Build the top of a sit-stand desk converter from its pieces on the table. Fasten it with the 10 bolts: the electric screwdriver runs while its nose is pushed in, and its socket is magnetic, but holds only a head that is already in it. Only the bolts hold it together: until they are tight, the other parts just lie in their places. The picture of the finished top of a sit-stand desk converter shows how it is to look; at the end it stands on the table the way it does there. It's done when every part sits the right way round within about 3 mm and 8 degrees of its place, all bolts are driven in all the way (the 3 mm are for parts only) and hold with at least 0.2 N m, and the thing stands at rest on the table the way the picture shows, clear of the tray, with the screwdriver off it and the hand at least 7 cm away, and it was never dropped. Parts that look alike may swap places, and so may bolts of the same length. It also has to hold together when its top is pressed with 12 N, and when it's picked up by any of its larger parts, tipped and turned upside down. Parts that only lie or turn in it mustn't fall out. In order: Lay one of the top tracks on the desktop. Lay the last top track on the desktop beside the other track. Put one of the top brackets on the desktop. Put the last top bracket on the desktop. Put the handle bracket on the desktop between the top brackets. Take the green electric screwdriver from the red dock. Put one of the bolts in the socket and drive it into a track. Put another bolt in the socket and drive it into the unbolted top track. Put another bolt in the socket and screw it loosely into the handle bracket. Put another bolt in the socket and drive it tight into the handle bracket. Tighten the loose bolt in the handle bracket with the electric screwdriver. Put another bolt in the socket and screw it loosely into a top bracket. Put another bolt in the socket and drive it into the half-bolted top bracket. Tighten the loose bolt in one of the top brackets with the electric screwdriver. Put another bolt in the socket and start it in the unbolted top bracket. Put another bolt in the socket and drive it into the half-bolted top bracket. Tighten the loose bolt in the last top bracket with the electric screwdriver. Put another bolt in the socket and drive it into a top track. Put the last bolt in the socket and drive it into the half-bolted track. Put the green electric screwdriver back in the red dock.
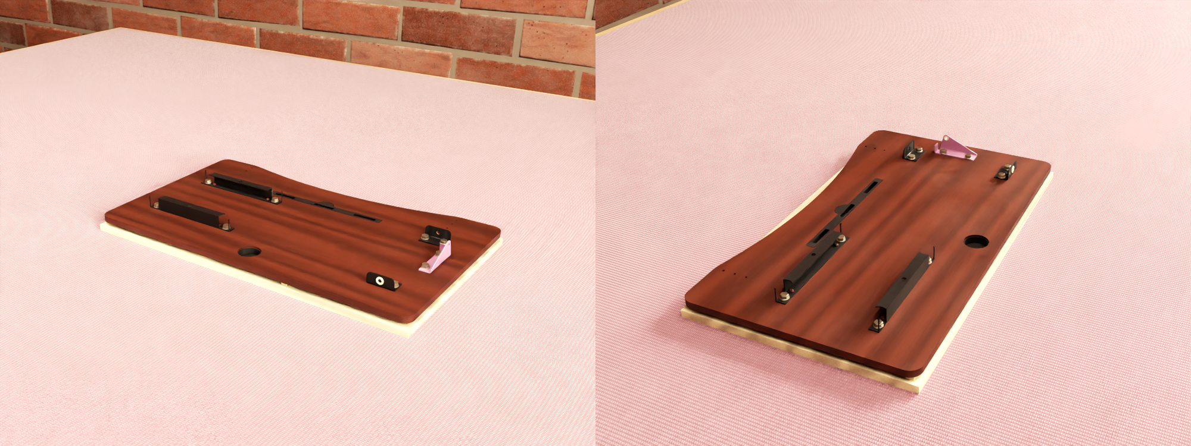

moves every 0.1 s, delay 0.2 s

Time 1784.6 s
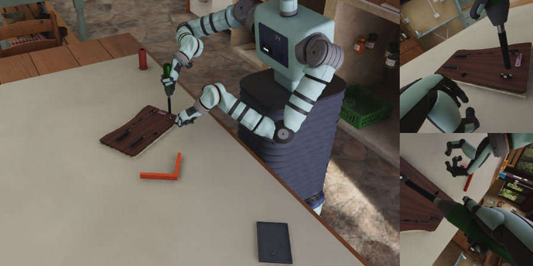C537 R460702605412547495515517403000t557579566i517528569m504521557e486688701 L486738585487594531592500538004t515473590i515448592m505464562e579722553

hold
R502497500
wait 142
L501497500
L501494500
R501497500 L502489498
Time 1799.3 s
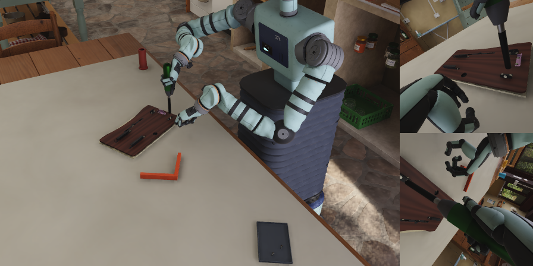C537 R460702605412547495515517403000t557579566i517528569m504521557e486688701 L486738585487594531592500538004t515473590i515448592m505464562e579722553

R501496500 L504485494500498500500
R502494500 L506484488500495499500
R503493499 L510486479500492497500
R503492498 L513490469500488496500
R503491497 L515494462499485495500
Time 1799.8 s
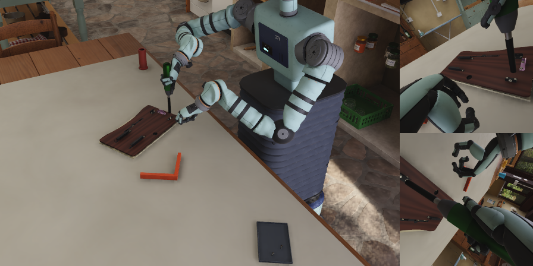C537 R460701605412547495515517403000t557579566i517528569m504521557e486688701 L487733582487594530591500541004t515473590i515448592m505464562e578722553

R503489496 L517496457499484494500e507501493
R504487495 L519497455499483494500
R505486494 L520498455499482494500
R505484493 L521498456499482494500
R505483492 L522498456498482494500e506501496
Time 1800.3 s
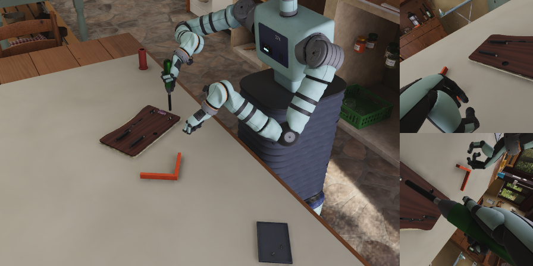C537 R461697604412547495515517403000t557579566i517528569m504521557e484686698 L496730561488596526576492564004t515473590i515448592m505464562e583723550

R506481490 L524498457498482494500
R507480488 L525498459498483495500
R508480487500500500500 L525499460498483495500
R508480487 L526499459498482495500e504500497
R508480487 L526499459498482495500
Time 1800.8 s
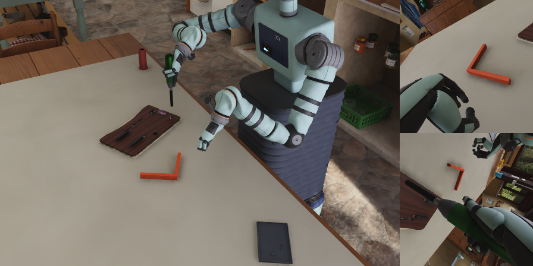C537 R463688598412547495515517403000t557579566i517528569m504521557e482683690 L508730537490597521550487586004t515473590i515448592m505464562e587725549

R508481486 L526499460498482495500
R508482486 L526499460498482495500e502497493
R508483487 L526499459498482496500
R507483487 L526499460498482496500
R507485489 L527499460498482496500e501495488
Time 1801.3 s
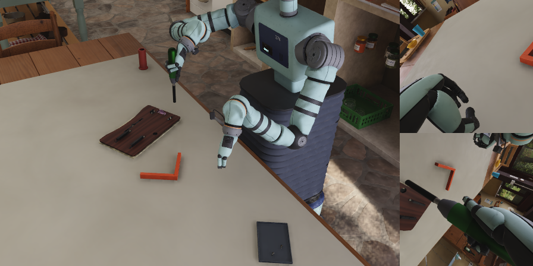C537 R467679591412547495515517403000t557579566i517528569m504521557e479678679 L521730514492598516517486597004t515473590i515448592m505464562e589725548

R506486490 L527498460497482496500
R505487491 L528498461497482496500
R504489493 L529498463497482497500e504492485
R504491495 L531498465497482497500
R504492496 L533498466497482497500
